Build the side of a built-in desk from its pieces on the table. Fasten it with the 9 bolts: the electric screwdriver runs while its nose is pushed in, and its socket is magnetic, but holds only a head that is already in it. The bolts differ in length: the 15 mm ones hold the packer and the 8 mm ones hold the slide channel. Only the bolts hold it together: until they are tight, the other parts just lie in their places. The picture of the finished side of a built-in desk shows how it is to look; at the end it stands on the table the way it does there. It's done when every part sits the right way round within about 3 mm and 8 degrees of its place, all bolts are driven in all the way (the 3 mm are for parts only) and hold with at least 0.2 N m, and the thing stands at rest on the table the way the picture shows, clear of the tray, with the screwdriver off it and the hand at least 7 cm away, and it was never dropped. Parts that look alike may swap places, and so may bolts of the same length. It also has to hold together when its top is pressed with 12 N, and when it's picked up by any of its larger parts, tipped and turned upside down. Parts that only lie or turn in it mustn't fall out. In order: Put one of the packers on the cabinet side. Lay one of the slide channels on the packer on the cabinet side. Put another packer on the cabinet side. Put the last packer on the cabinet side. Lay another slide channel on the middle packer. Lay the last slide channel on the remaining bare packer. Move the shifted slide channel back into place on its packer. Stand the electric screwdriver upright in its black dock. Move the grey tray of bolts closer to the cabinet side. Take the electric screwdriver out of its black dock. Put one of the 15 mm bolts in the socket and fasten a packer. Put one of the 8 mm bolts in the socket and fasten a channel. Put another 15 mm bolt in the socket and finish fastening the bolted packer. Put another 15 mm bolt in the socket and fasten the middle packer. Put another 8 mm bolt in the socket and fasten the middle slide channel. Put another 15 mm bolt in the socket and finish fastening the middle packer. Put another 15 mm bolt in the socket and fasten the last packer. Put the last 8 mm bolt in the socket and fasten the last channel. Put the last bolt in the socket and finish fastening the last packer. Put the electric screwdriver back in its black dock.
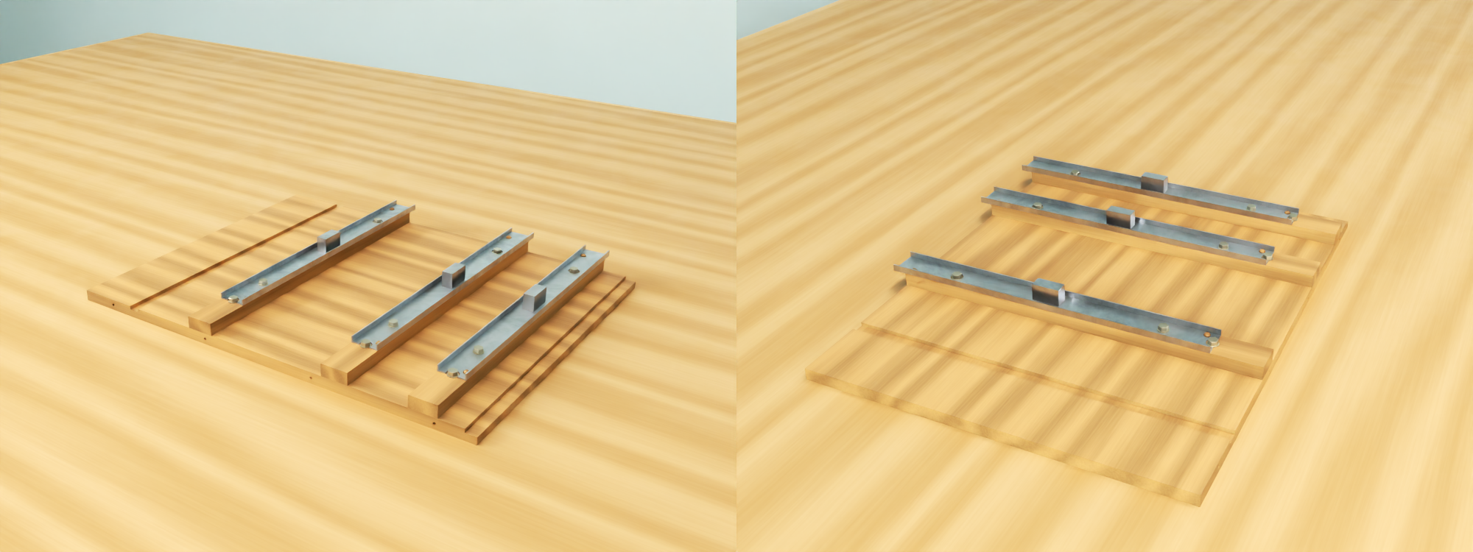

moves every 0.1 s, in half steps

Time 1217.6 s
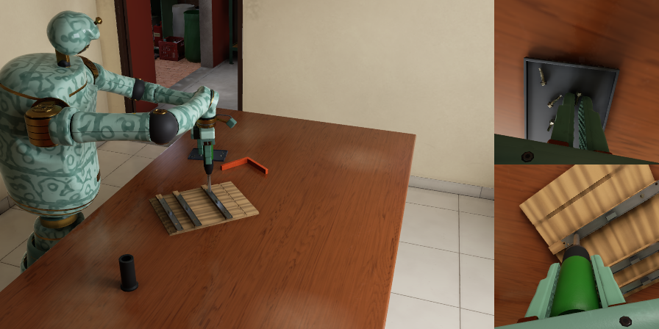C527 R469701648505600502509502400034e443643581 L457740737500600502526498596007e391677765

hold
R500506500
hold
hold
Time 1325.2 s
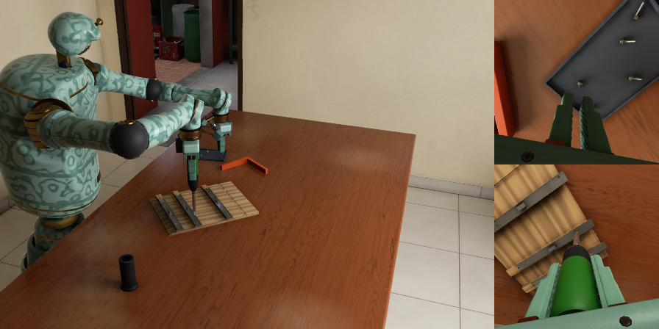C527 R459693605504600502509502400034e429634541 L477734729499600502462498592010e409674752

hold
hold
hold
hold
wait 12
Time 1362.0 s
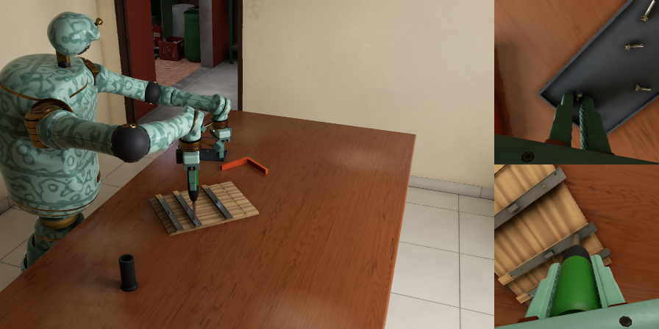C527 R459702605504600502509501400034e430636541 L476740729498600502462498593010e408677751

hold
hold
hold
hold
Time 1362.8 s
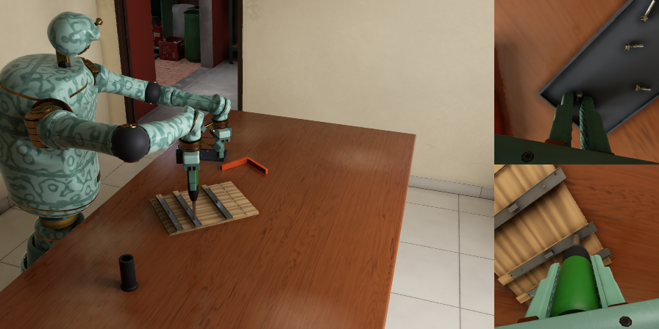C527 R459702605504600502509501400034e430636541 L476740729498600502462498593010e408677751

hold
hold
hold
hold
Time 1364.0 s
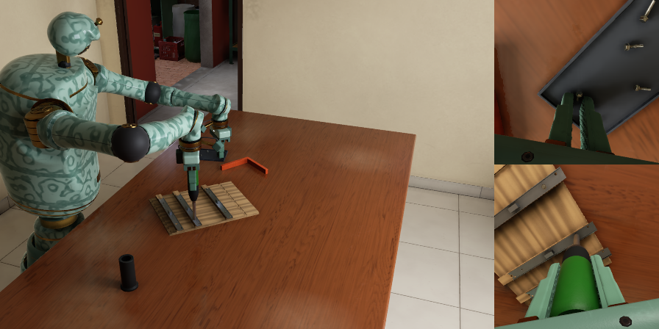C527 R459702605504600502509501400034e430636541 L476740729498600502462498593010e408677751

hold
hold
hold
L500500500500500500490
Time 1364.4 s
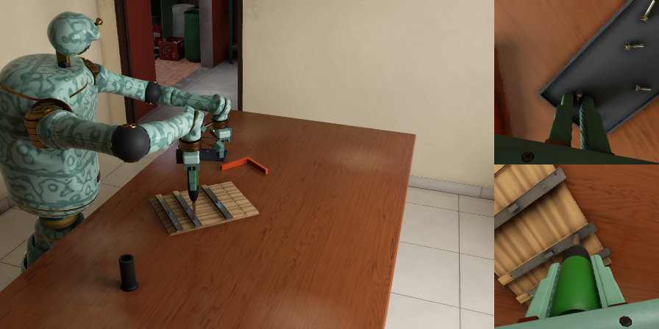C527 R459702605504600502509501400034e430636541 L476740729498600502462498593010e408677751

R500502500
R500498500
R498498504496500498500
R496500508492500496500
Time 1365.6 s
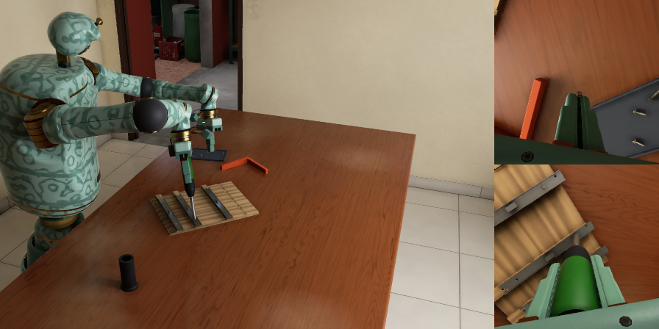C527 R454703615518594471506469405034e439627564 L467727710504596471436524572002e401675760

R492508516486498494500 L455488419454458509500
R494504512490498496500 L453486419454460511500e452526513
R494484508496500498500 L453484421454462515500
R494460508 L453484421452464517500
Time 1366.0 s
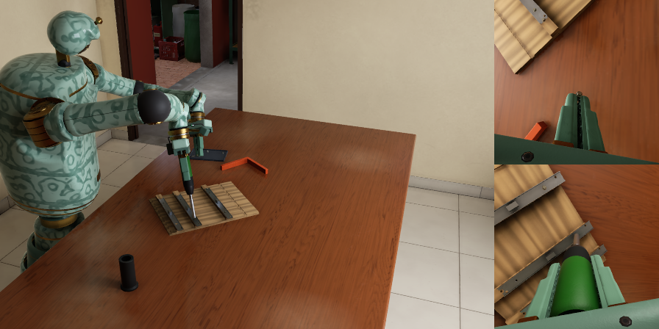C527 R453701618520591465506463407034e440624572 L457723693508582443416536540002e391679763

R488442526508500502500 L453486421452466519500
R477438550512500506500 L453484421452468521500
R469440570516500508500e496474524 L453482421452470525500
R463444581520500508500 L453482423452472527500
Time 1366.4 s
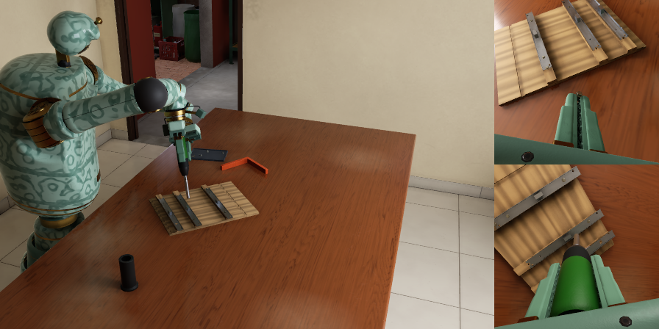C527 R448689629516595474507473404034e438617575 L448719675511559420404528508002e382685764

R461444585522500508500 L455484427452476527500
R461444585524500508500 L457482433456480527500
R463446583522500510500 L463484441462486523500
R465450580522500510500 L469488452468490520500
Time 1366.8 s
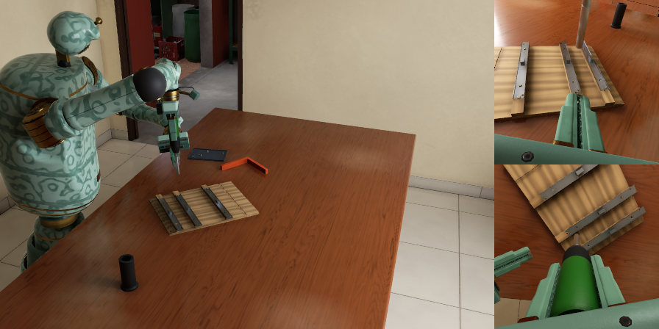C527 R441678647509599490508489401034e437613582 L439715661514535407401509489002e375693761

R471454572518500508500 L476492466476492516500
R473460560516500506500 L484494478484494512500
R479470546512500504500e500500520 L492496486490498506500
R486480530510500502500 L496498494496500502500
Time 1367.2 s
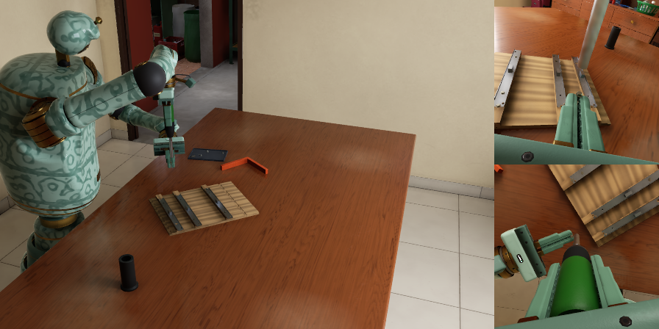C527 R436670658505600500509500400034e436611588 L437713657515526405401500485002e371696759

R492490516
hold
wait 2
R498496500
hold
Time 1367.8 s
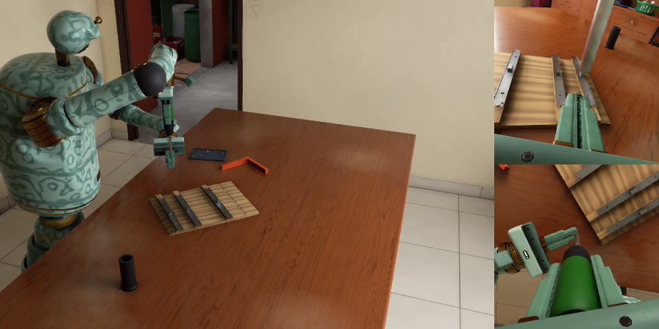C527 R435670660505600502509501400034e436611589 L437714657515526405401500485002e371696759

hold
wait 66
R498500498
R498506498
R500512500
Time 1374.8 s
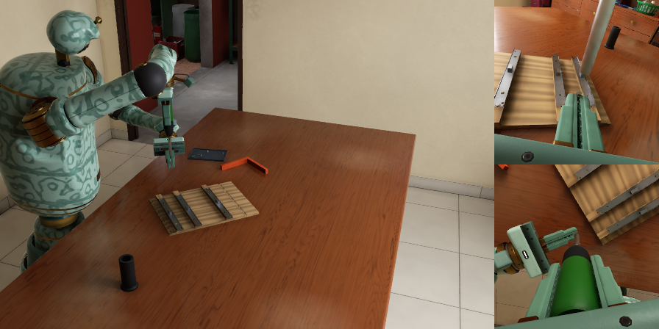C527 R435671660505600502509501400034e436611588 L437714657515526405401500485002e371696759

R500516500
R498516498500500502500
R498514498
R498510500
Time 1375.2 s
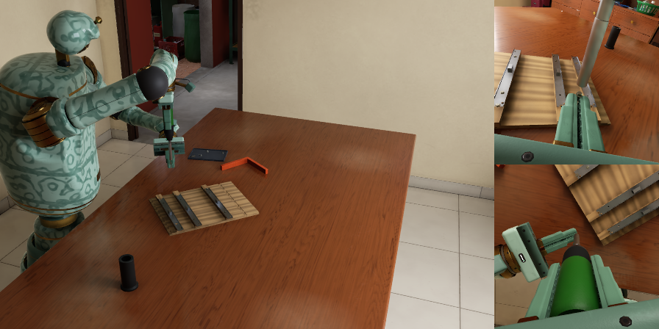C527 R435675660504600502509501400034e437614588 L437714657515526405401500485002e371696759

R498508500
R498506500
R498506500
hold
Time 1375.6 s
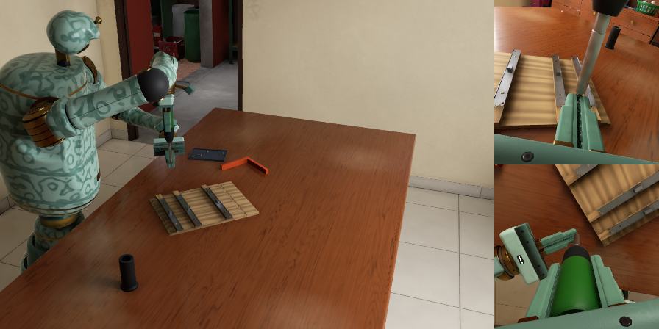C527 R435677660504600502509501400034e438615589 L437714657515526405401500485002e371696759

R498500498
R498500498
R498502500
R500506500
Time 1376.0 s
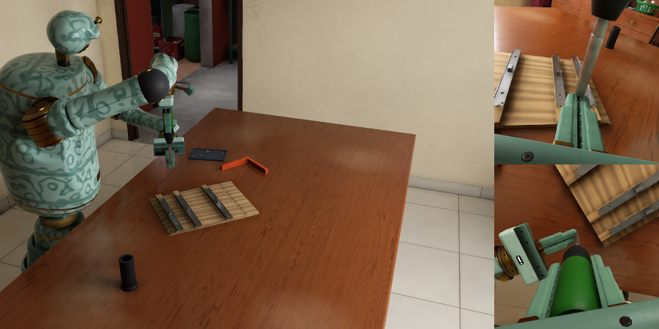C527 R435677660504600502509501400034e438615589 L437714657515526405401500485002e371696759

R498508500
R498510498
R498512498
R500510500 L500492500
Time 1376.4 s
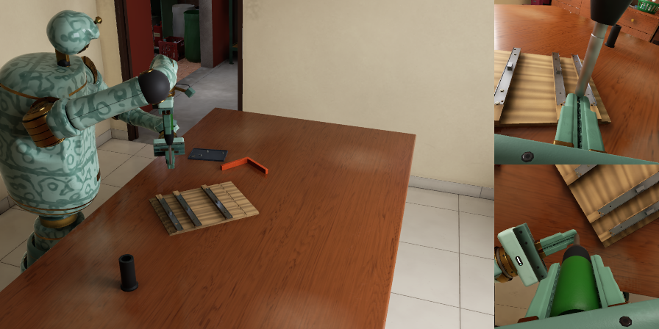C527 R435679660504600502509502400034e438616589 L437714657514527405401500485001e371696759

R500508500
L500492498494500498500
L498494496486500498500
L498494496480500496500
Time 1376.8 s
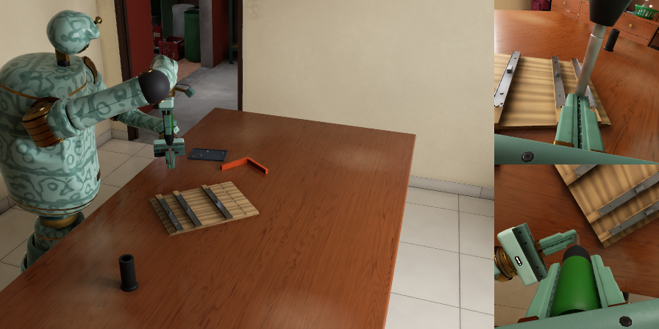C527 R435679660504600501509501400034e438616589 L437714657515522404401500485001e370697758

R498506500 L500494496474500496500
L500494496472500496500
L500494496474500496500
L500494496480500496500
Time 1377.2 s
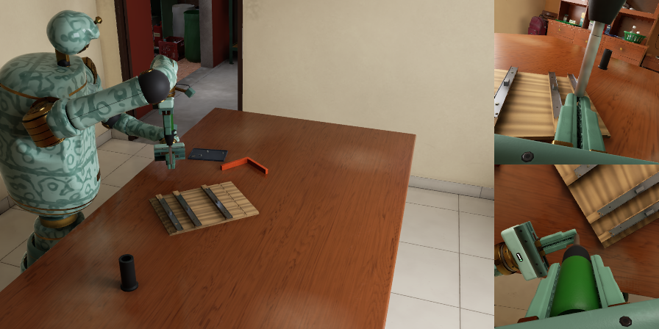C527 R435679660505600501509501400034e438616589 L437713657515505401401500485002e366704752

L500496496486500496500
R498504500 L498496496492500498500
R498500500
R498498500
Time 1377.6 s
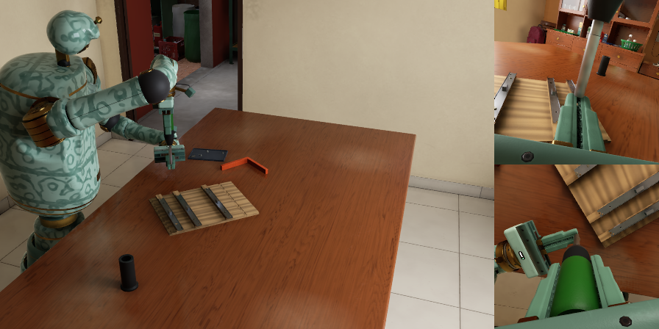C527 R435679660504600502509501400034e438616589 L437713656515500401401501485002e364706749

R498498500 L500496500498500500500
R498498500
hold
hold
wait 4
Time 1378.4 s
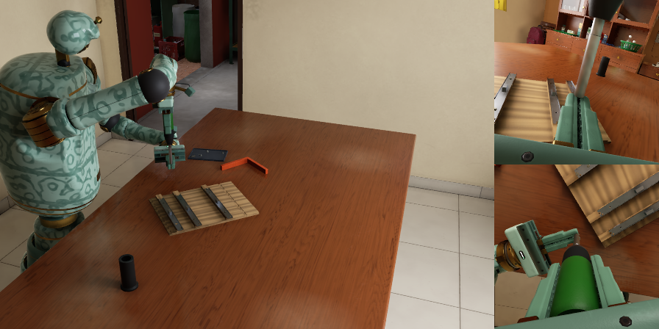C527 R435678660504600502509501400034e438616589 L437713656515499401401501485002e364706749

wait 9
R498496500
R498494500 L498498500500498500515
L498498500500498500506
L498500500
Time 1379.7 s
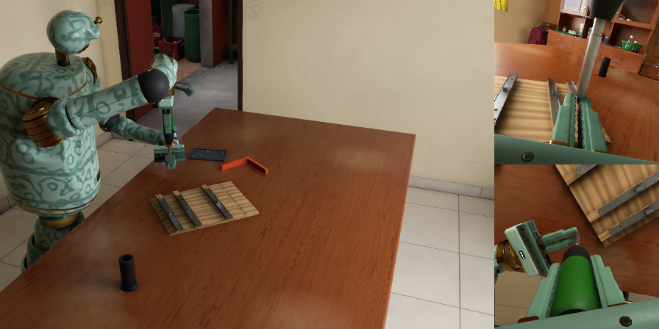C527 R435678660504600502509501400034e438616589 L437712656516499401401501484005e364706749

R500496500
hold
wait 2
R500492500
R500490498
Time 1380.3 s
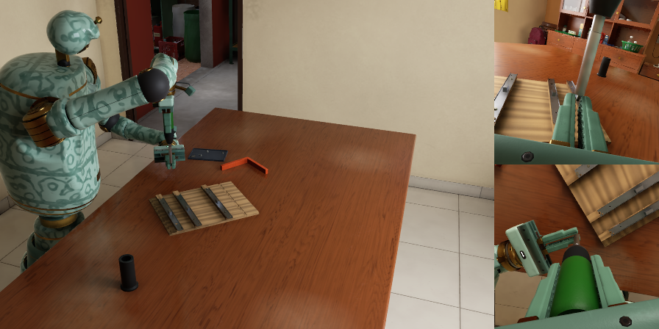C527 R435678660504600502509501400034e438615589 L437713656516499401401501484005e364706749

R498486500
R498484500
R498486500
R498488500
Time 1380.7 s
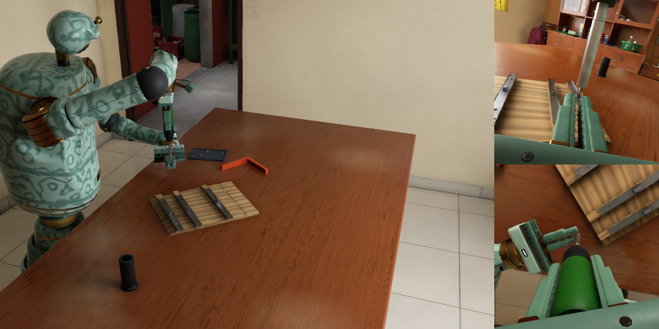C527 R435675660504600502509501400034e437614589 L437713656516499401401501484005e364706749

R498490500
R498490500
hold
hold
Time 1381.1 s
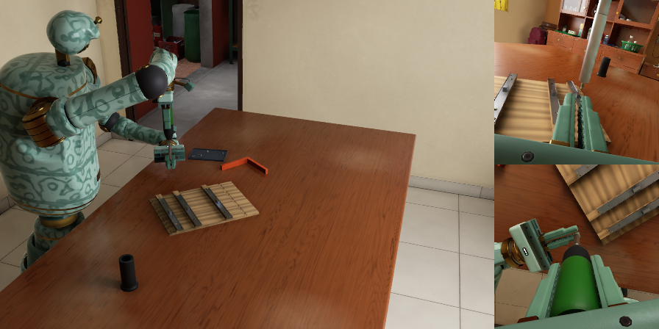C527 R435674660504600502509501400034e437613589 L437713656516499401401501484005e364706749

hold
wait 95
R500496498
R504502488 L500500504504502490500
R510510474 L502502508510502478500
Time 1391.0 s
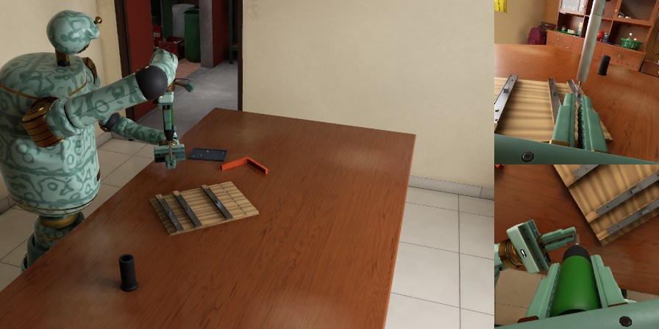C527 R435675658504600502509501400034e437613588 L437713657515501401401506485005e364706749

R519520456 L504504516519502462500
R525528440 L506504522525502450500
R529538432 L508504524529506440500e498498508
R529542430 L508504526531508434500
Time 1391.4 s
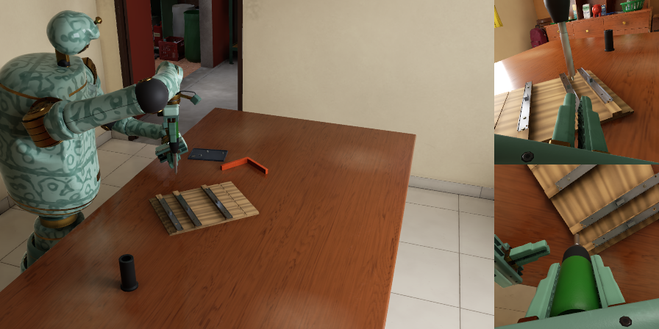C527 R440681647504600502509502400034e438618576 L438714661515511402409539491005e364705751

R525544440 L508504528531512434500
R517544454 L508504530531514434500
R508540474e504536476 L508506532533516434500
R504532490 L508506530533518434500
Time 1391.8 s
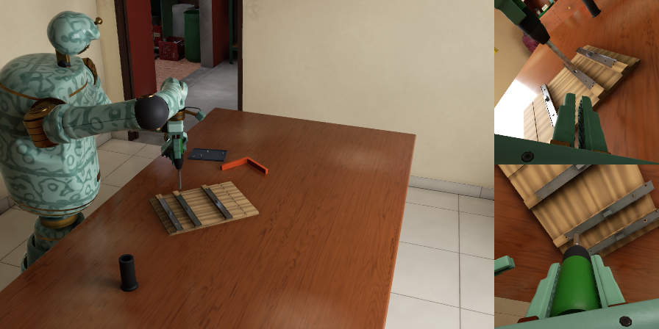C527 R444691637504600502509502400034e439626567 L440717668515529405444581516005e365704753

R500518498 L508504530531522436500
R498504500 L508504530531524438500
L506506530531526438500e508494502
L506506530531530438500
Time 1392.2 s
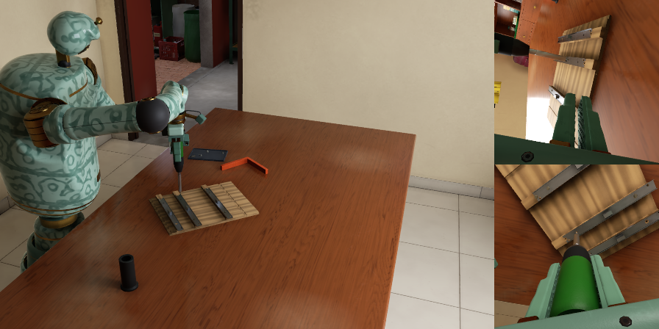C527 R444693637504600502509501400034e440628567 L442719675515543411491590542005e366702754

L508506530531532440500
R500498500 L508506532533534442503
L508504532531536442500e512494504
L508504532531538444500
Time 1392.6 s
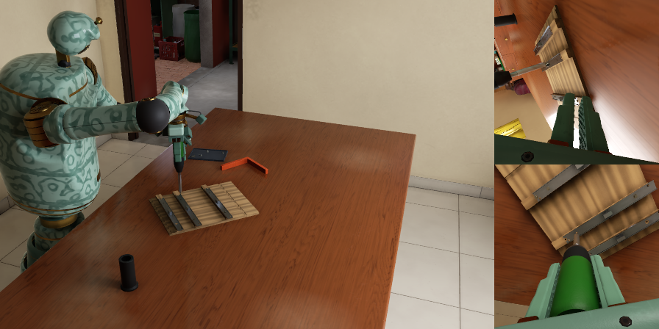C527 R445693637504600502509501400034e440628567 L444721683515556419541571557007e369700756

L506504530531540446500
L508504530531544446500
L508504532529546448500
L508504532529548450500e514496500
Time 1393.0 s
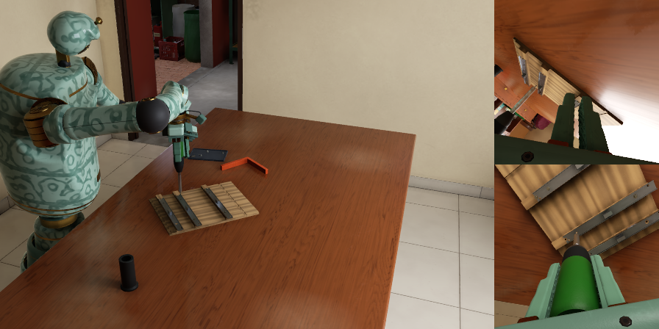C527 R445693637504600502509501400034e440628567 L446722690514568428581535548007e372698757

L506504532529550452500
L506504532529550454500
L508504532529552456500
L508504534529554456500
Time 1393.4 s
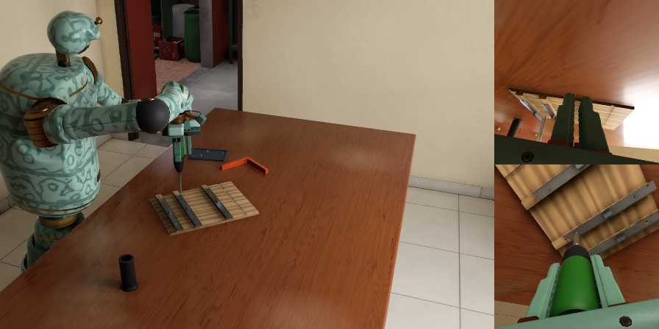C527 R445693637504600502509501400034e440628567 L448723696513576436598501521007e375697757

L508502534529556458500e516494498
L506502532529558462506
L506502532527560464500
L508504534526562466496
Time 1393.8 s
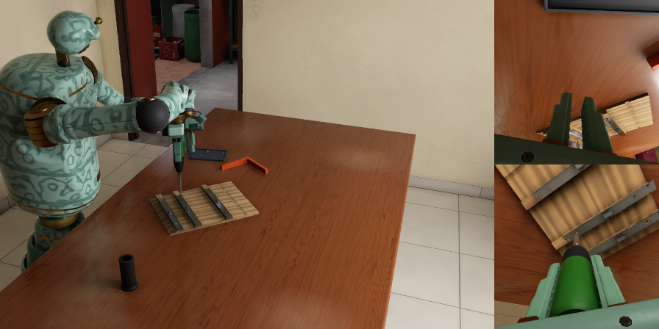C527 R445693637504600502509502400034e440628567 L450724705511585449590470469013e378695757

L508504534526562468500e518496496
L506504532526564470500
L506502532524564474500
L508502532524566476500
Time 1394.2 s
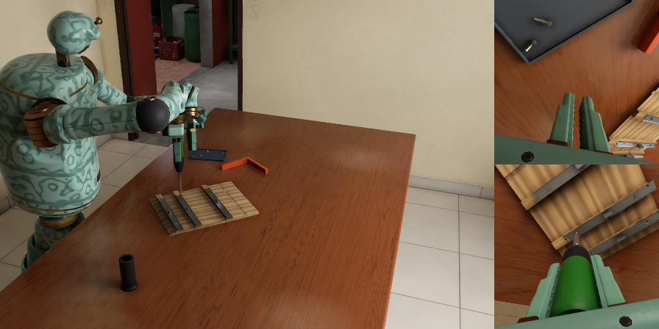C527 R445693637504600502509501400034e440628567 L452725712508592461558464427008e382694757

L508500534524568478500e516498492
L506502534524568480505
L506502532524568482500
L508502532524570486497
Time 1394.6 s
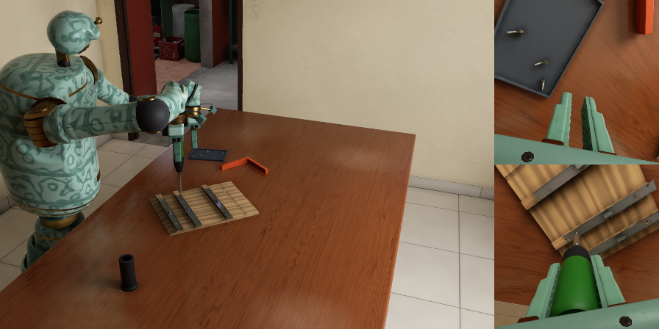C527 R445693637504600502509501400034e440628567 L453726719505597475508474404011e385693756

L508500534522570488500
L508500534522570490500
L506500532520570494500
L506502532520568496500e512484508
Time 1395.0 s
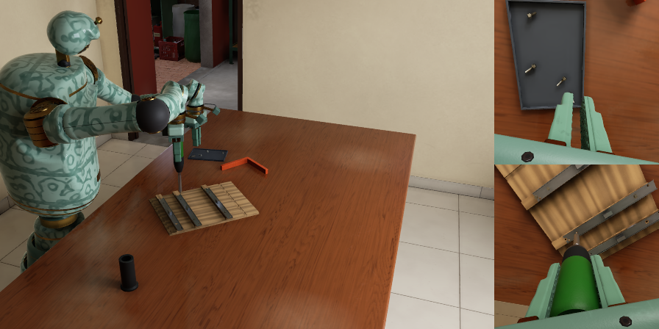C527 R445693637504600502509501400034e440628567 L455727727501599488457490410010e388692755

L506512528518560498500
L504524524514550500500
L500532514508532500500
L500534506
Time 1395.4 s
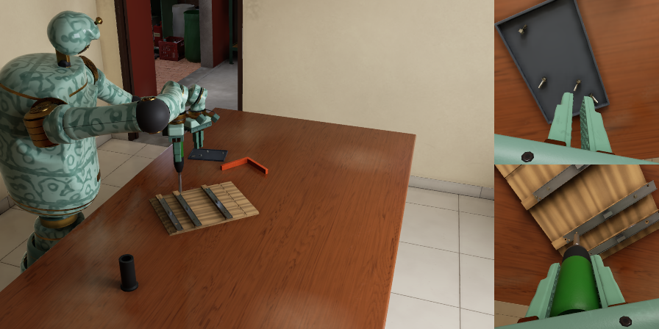C527 R445693637504600502509502400034e440628567 L455731731499600497432497427010e389693754

L500522502502502500500
L498508500
hold
L498498500500500498500
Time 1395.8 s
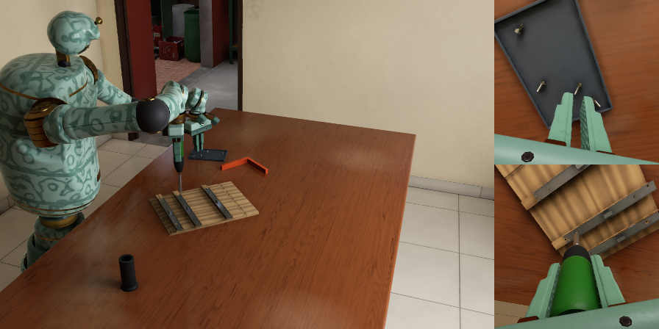C527 R445693637504600502509502400034e440628567 L455735731499600498431497428010e388695752

hold
hold
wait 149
R498500500 L500500500500502500500
R498504498 L500504500500508500500
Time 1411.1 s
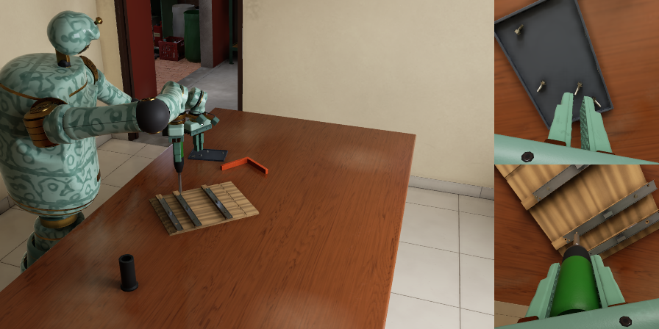C527 R445694637504600502509501400034e440628567 L455735731499600498430498429010e388695752

R498508498 L500510498500512500500
R500512500 L500512498500512500500
R498512500 L500512500500510500500
R498510500 L500512500500508500500
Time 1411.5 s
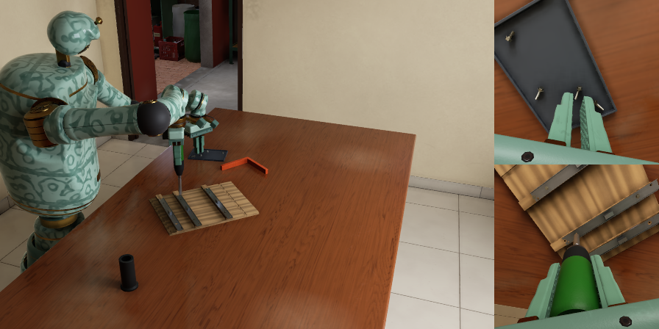C527 R445697637504600502509501400034e440630567 L455737731499600498424498435010e388697751

R498508500 L500510500500508500503
R500506500 L500508500500506500500
R500502500 L500506500500504500497
R498500500 L500504498
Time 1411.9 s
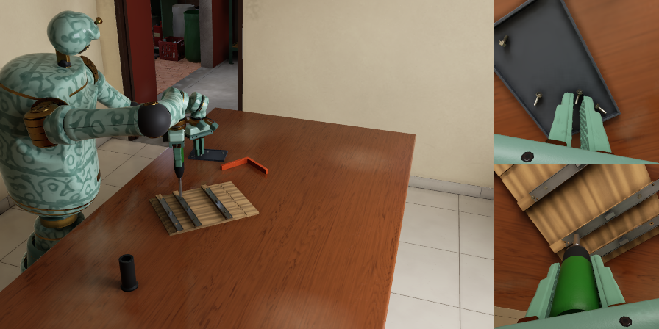C527 R445698637504600502509502400034e440632567 L456739731499600498422497438010e387698750

R498500500 L498504498500502498500
R498502500 L498504500e496508492
R500502498
R502500498 L500502500
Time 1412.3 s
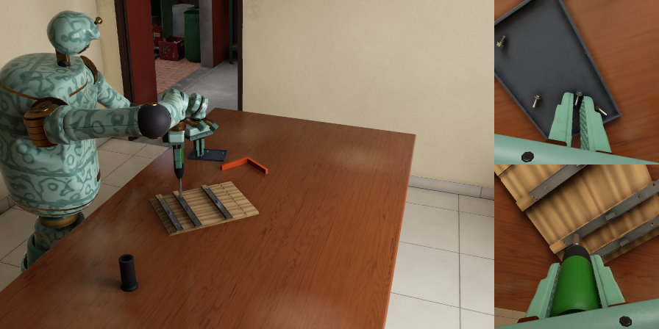C527 R445699637504600502509502400034e440632567 L456740731499600498421498438010e387699748

hold
R500500504
R498500504
R494500502
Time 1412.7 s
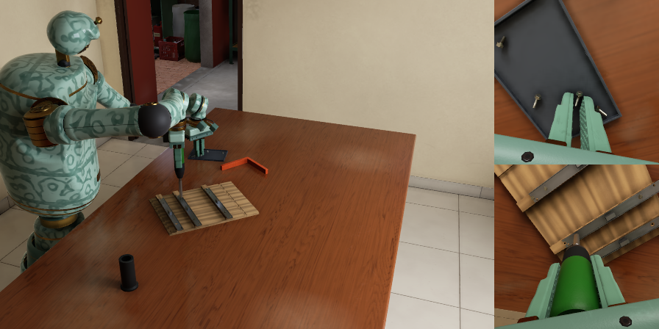C527 R445699637504600501509501400034e440632568 L456740731499600498421498438010e387699748

R492500500
R494500496
R498500494
R502500494
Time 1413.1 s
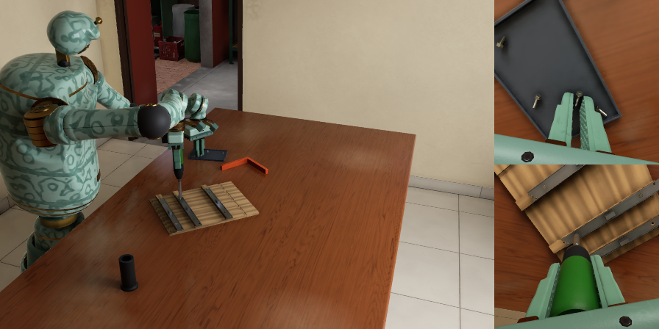C527 R444700637504600502509502400034e440632567 L456740731499600498421498438010e387699748

R504498496
R506498502 L498500500
R504498504
R500498506
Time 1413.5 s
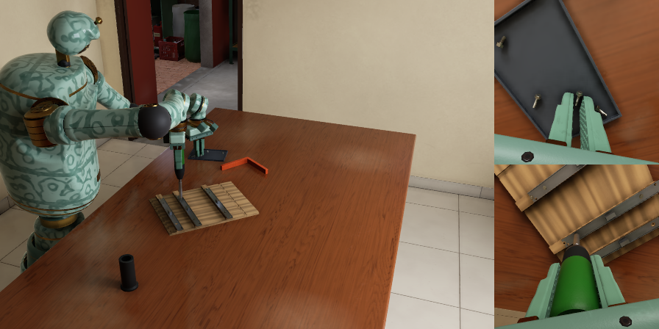C527 R445700637503600502509502400034e440633567 L456740731499600498421498438010e387699748

R496496506
R492496502
R494498500
R498500498
